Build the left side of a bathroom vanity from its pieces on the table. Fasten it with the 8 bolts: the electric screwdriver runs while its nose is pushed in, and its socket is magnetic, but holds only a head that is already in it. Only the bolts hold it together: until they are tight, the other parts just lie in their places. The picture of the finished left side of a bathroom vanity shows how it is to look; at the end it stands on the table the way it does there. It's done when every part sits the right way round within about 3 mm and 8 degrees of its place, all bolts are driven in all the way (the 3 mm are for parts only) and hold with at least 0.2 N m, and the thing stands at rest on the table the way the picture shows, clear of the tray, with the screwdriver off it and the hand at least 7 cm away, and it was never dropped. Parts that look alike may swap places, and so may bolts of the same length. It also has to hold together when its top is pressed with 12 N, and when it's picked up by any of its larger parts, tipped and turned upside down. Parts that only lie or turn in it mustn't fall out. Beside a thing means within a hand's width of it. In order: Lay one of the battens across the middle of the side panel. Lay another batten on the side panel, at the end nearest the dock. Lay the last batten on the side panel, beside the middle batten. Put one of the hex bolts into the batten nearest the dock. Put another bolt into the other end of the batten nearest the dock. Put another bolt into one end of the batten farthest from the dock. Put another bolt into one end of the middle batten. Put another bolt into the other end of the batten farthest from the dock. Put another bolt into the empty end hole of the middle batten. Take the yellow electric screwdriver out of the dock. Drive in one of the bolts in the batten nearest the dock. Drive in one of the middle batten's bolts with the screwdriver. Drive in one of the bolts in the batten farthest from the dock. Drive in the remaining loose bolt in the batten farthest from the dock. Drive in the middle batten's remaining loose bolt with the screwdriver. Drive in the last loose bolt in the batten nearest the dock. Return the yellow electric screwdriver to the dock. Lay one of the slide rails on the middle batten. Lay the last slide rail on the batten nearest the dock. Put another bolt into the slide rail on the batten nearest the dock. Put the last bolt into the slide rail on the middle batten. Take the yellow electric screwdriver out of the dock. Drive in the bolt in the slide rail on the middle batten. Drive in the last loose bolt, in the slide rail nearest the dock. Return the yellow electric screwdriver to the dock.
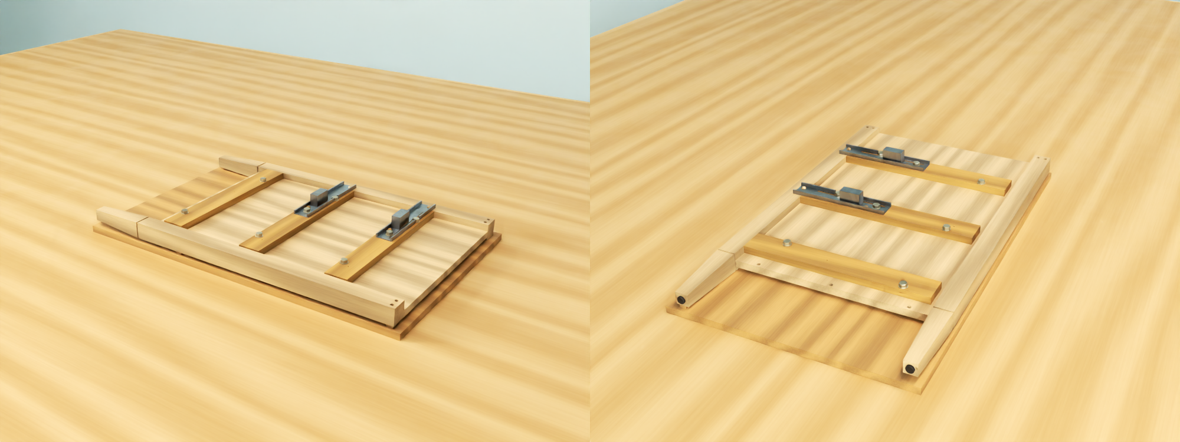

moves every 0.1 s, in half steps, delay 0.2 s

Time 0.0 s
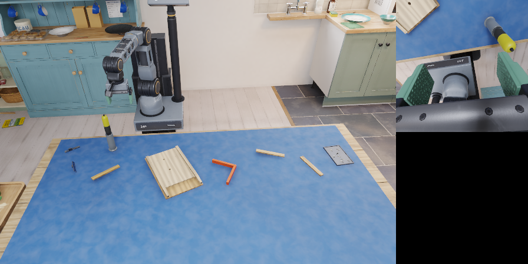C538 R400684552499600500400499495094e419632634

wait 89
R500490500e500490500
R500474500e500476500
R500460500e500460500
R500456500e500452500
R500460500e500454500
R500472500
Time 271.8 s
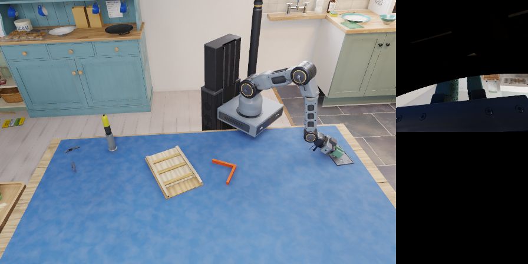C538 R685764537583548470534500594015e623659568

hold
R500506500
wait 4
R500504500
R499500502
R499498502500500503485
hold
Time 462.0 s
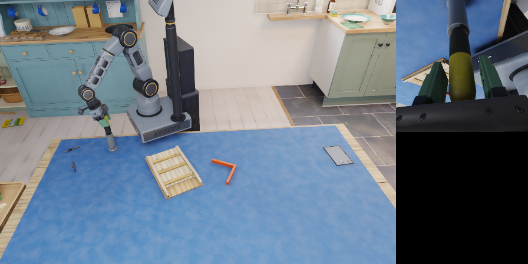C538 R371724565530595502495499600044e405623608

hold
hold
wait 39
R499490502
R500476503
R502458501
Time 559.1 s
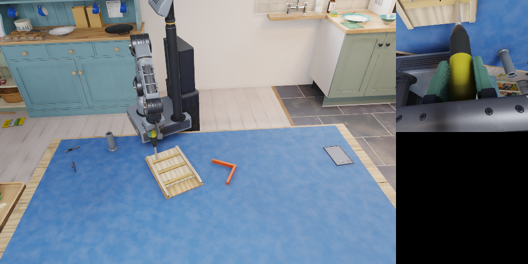C538 R437720535482595525416499445032e427627591

R501504498
R503504500
R503504502
R502504504
R499504504
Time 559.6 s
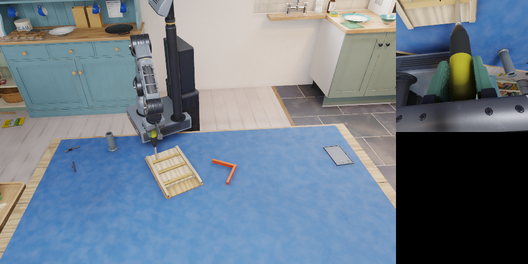C538 R437720534482595526416499445032e427627591

hold
R498504503
R496504502
R496504499
R497504498
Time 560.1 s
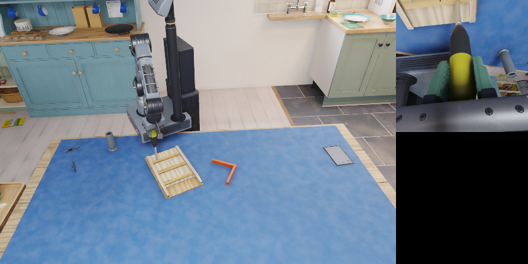C538 R437720535482595525416498445032e427627592

R500504497
R501504498
R502504501
hold
hold
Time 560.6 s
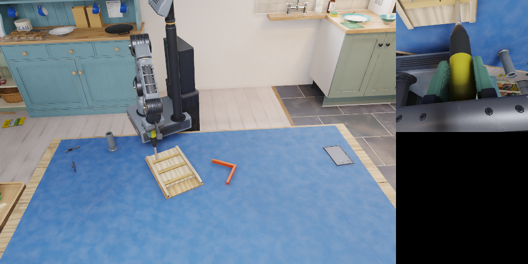C538 R437720534482595526416499445032e427627591

hold
hold
hold
hold
hold
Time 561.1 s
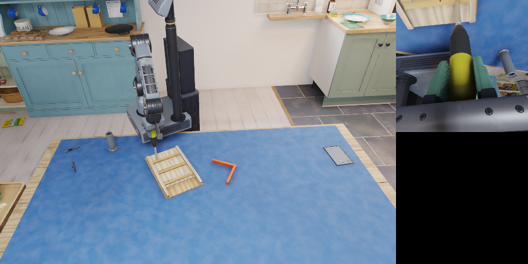C538 R437720535482595525416499445032e427627591

R499506502
R499508502
R500508500
hold
R500508500
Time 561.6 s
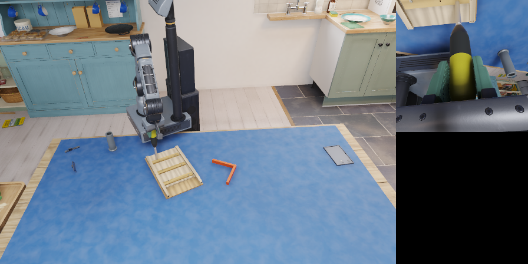C538 R437720535482595525416499445032e427627591

hold
R499508502
hold
R499508502
hold
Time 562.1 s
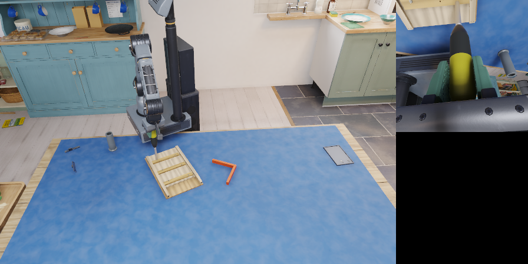C538 R437720535482595525416499445032e427627591

R500508500
R500508500
hold
R499508502
hold
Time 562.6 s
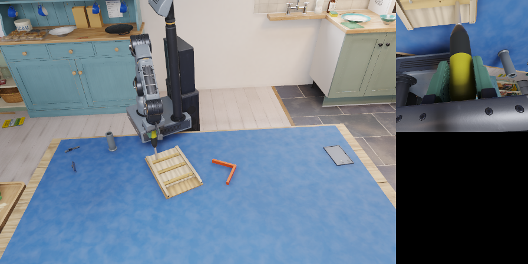C538 R437721535482595525416499445032e427627591

R499508502
R500510500
hold
hold
R499508502
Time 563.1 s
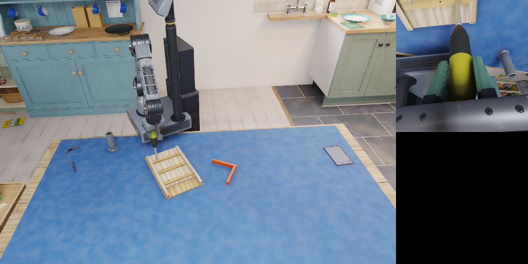C538 R437721535482595525416499445032e427627591

hold
hold
R500510503
hold
hold
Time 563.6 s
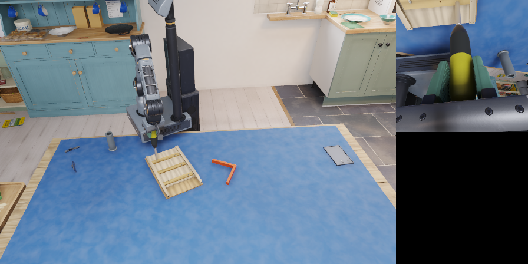C538 R437721535482595525417499445032e427627591

R500508500
hold
hold
hold
R499510502
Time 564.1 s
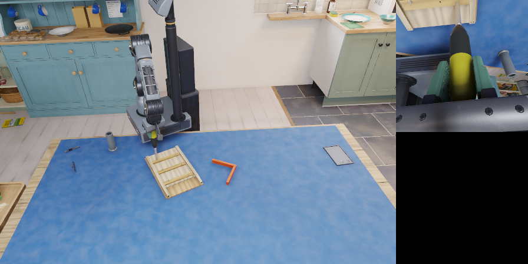C538 R437721535482595525416499445032e427627591

hold
hold
hold
R499508502
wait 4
R500510500
hold
hold
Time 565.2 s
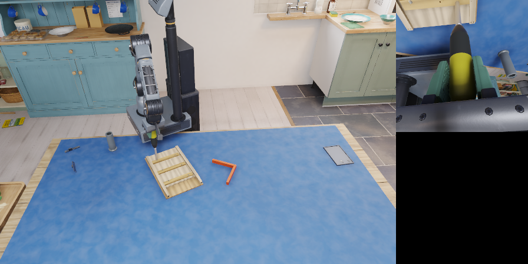C538 R437721535482595525416499445032e427627591

R500510503
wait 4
R499508502
R499504502
R500500503
R500496503
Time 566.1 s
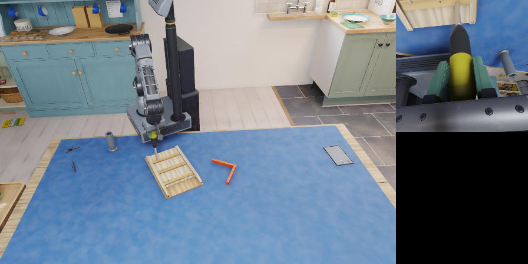C538 R437721535482595525416499445032e427627591

R494498501502500497500
R485500493507500491500
R474502487512500484500
R471504482513500480500
R468506480515500478500
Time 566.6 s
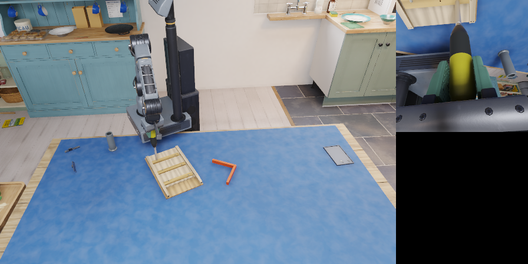C538 R436720534485595527416502445032e426627591

R465508477517500478500
R463510476519500476500
R463514479516500477500
R468516482515498478500
R471516485515498481500
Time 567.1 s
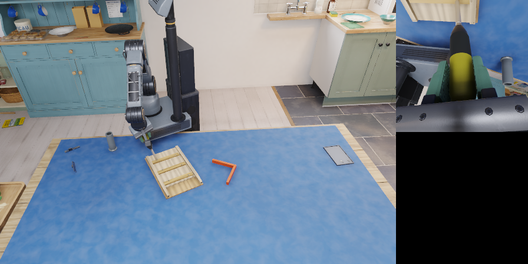C538 R427721528504592539419526448032e421632581

R477516487512500484500
R482514491510500487500
R488508496508498493500
R496504499504498498500
R500500503
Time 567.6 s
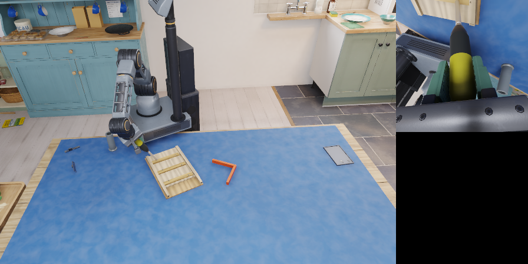C538 R420725524520585549425546452032e415638572

R500498503
R502496501
hold
hold
hold
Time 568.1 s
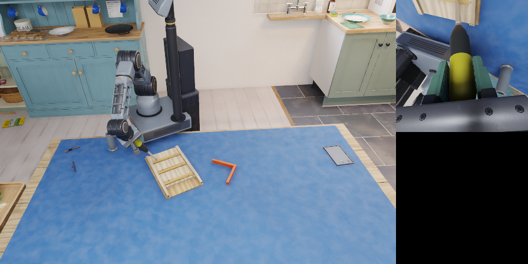C538 R419725523521584550426547452032e415639571

hold
hold
hold
hold
hold
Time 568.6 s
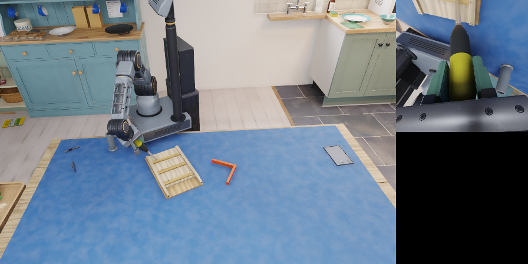C538 R419724523521584550426547452032e415639571

hold
hold
hold
hold
hold
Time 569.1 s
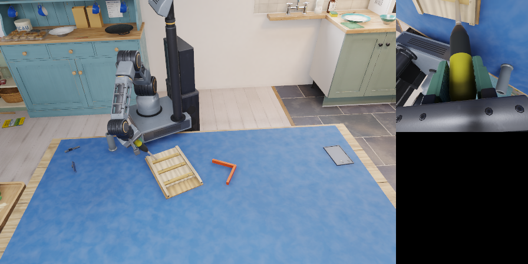C538 R419724523521584550426547452032e415639571

hold
hold
hold
hold
hold
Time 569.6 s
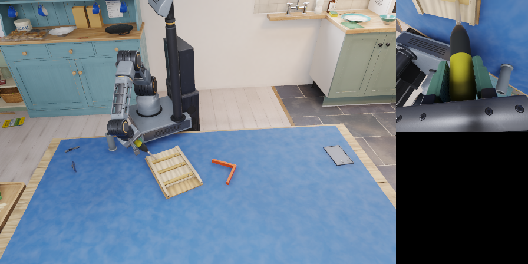C538 R419724523521584550426547452032e415639571

hold
hold
hold
hold
hold
hold
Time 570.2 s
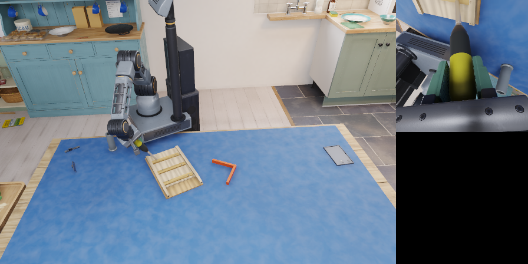C538 R419724523521584550426547452032e415639571

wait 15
R500494503
R500480503
R496466505
R487454510499502502500
R474448520496504505500
R456444534493506509500
R442444544493508512500
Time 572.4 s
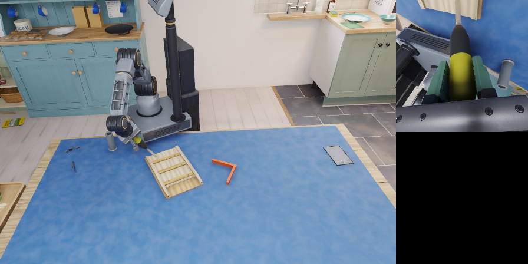C538 R418719525520584550426547452032e415636574

R435446553492510514500
R433450556490510515500
R430454559491510518500
R430458559489510520500
R430460559491512521500
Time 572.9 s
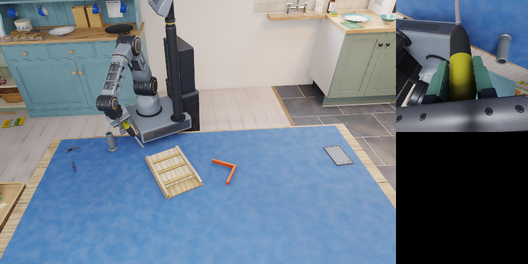C538 R404705537514590542417534455032e413627592

R432464561492512519500
R433470556492510519500
R436474549492510519500
R441478543494508518500
R446482536496508515500
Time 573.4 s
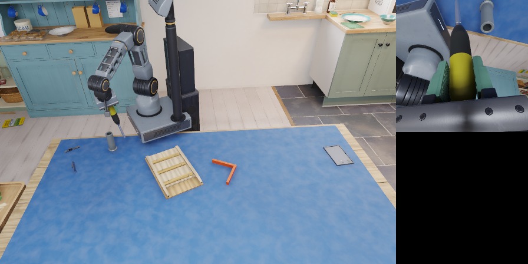C538 R386695553501594534409515462032e415622611

R456488529497506513500
R467492522499506512500
R478496515498504509500
R484500508
hold
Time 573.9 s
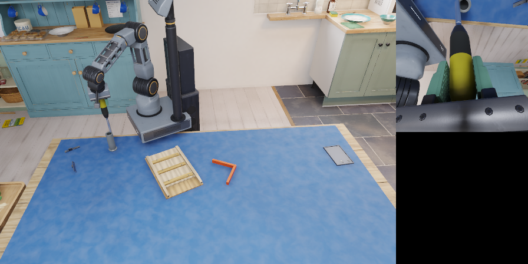C538 R373691562491595530405501468032e417621618

hold
R500498500
hold
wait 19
R500502503
R497514510502500501500
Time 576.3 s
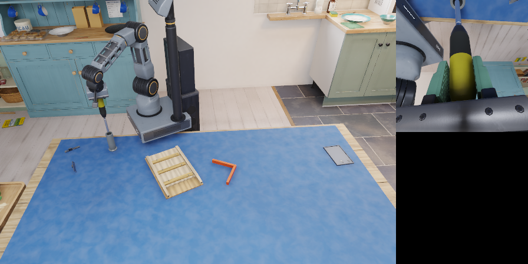C538 R371692563489595530405499468032e417621619

R495528516
R494546511
R498560503
R502570497
R504568498
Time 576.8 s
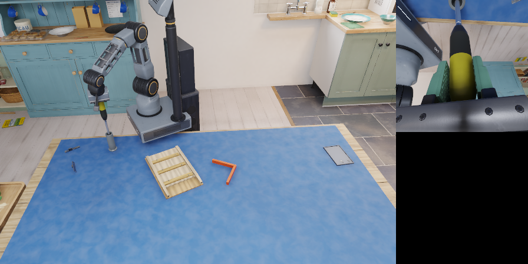C538 R370698566489595530405499468032e417621618

R504564501
R503558502
R503548502
R502536501
R500526500
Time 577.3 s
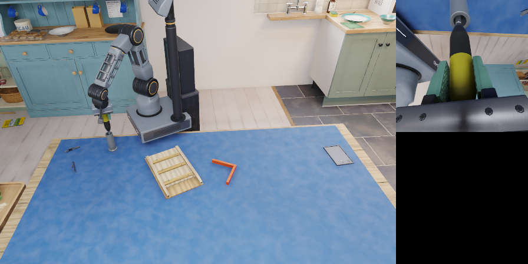C538 R371717565489595530405499468032e413622611

R500516497
R500512497
R500514500
R500514500
hold
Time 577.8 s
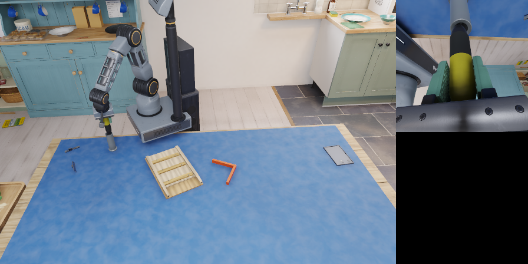C538 R371721565489594531405500468032e411622607

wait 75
R500508500
R498500499
R497494500
R497490500
R498490503
hold
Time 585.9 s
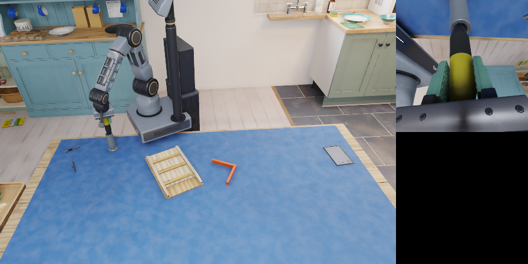C538 R371721565489595530405499468032e411623608

R497498500
hold
hold
hold
hold
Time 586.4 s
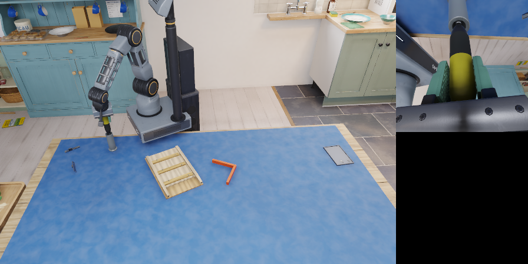C538 R370720566489595530405499468032e411622609

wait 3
R500500500
R500502497
R500506497
R501508498
R500508500
R500506500
R501506498
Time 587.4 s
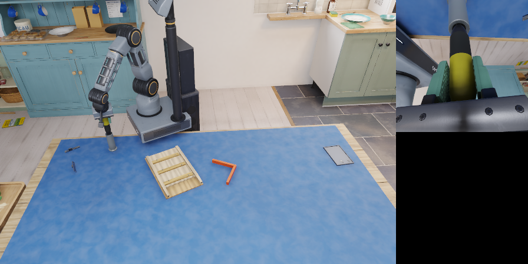C538 R370722565489595530405499468032e411622608

R501506498
R501506498
hold
hold
hold
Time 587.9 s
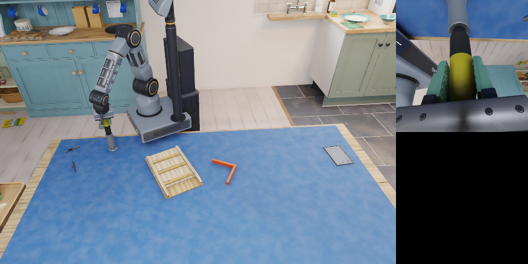C538 R370724565489594531405499468032e410623606

hold
R501502498498500499520
hold
R501500498
hold
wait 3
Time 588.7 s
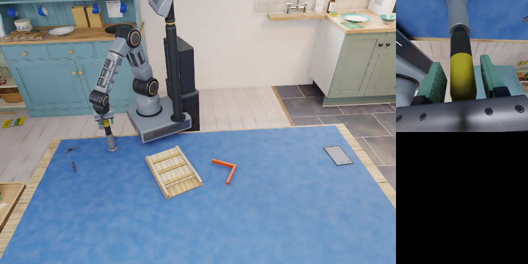C538 R370724565489595531405499468052e410623606

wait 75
R502492501500500500512
R500478503
R499462504
R501446506
R497436500
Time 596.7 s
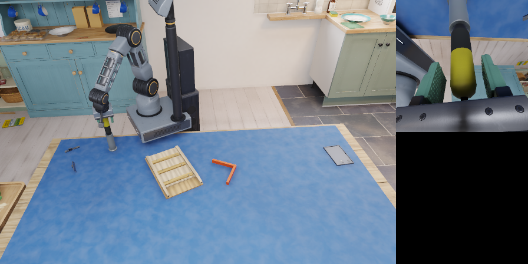C538 R370721565489595530405499468059e411622608

R491434493502498501500
R473462479504498501500
R453508463508496503500
R439546452510494503500
R436564452510494503500
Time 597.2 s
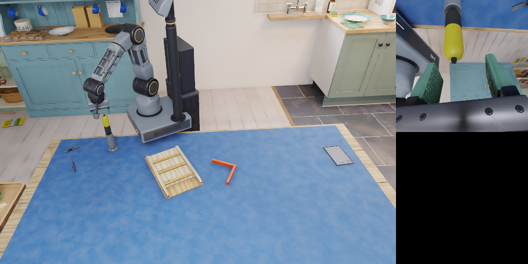C538 R367708563488594532406499467064e413622612

R436580455509494505500
R495502496500500500503
R505502507496502502500
hold
R499502504494500508500
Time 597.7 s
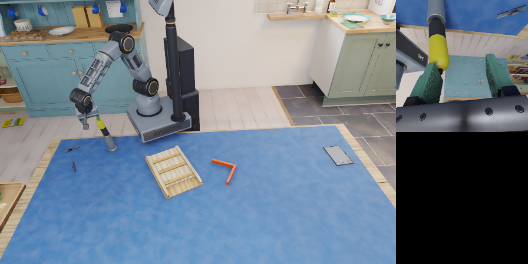C538 R357711554490591540407506464064e403626597

hold
R500498500498500503497
hold
hold
hold
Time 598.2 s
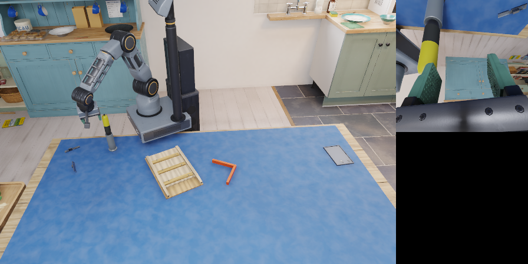C538 R357711555488592538407503464068e404626599

hold
hold
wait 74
R498500499500500500503
R491500493
R481504482
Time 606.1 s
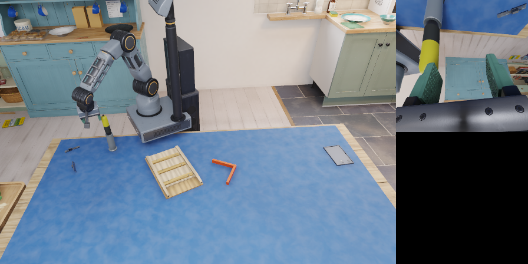C538 R357711555488592538407502464065e404625599

R468514472502498501500
R460524466503498502496
R456540465505498504500
R453558466508496503500
R452568464508494506506
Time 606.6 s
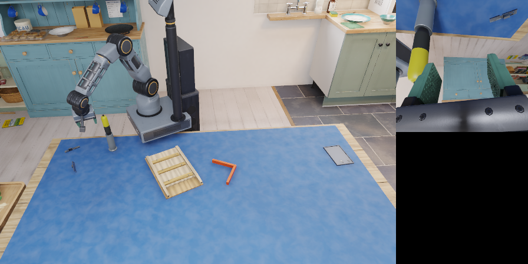C538 R351713550487591539407502463068e400629593

R449572465507494508500
R449576465505494507500
R450582466505494507500
R454582468503494505500
R457576474502494507500
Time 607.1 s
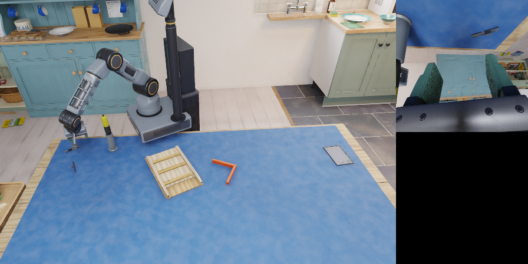C538 R338731541481588544408501460064e388642577

R465568480501494506500
R472562483502496504500
R481554488
R487546490502498501500
R492534494
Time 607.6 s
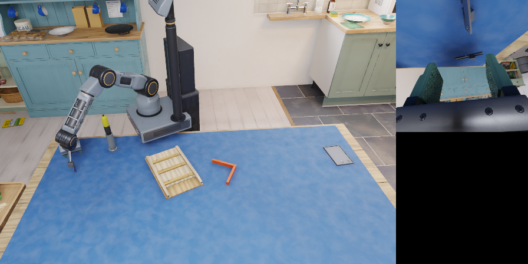C538 R328750534476585546410498456064e380658567

R495524496
R498512499
hold
hold
R500500500
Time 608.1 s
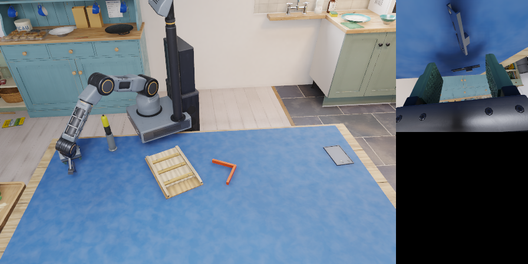C538 R326758533475585547411498455064e377665564

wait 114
R500500500498500499488
R501500498489500494500
R505502497480500489500
R508508493471502485500
R509512492464502481500
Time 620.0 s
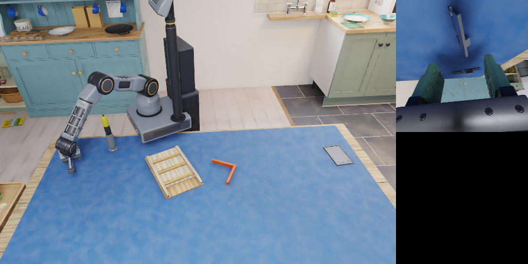C538 R326759532476587544411498455060e377664565

R508514493459502478500
R505512497461502479500
R502512497466500481500
R501514498473500486500
R500516500483500492500
